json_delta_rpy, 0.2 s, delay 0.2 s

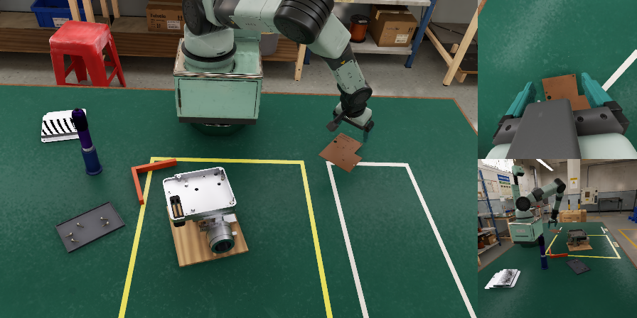R 108 430 57, -32 27 -91, 67 75 -1, 93. Camera 1090 14 869, -72 4 -70, 1 100 5

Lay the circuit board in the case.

{"arm": {"position": {"x": -0.4, "y": 0.3, "z": -1.8}}}
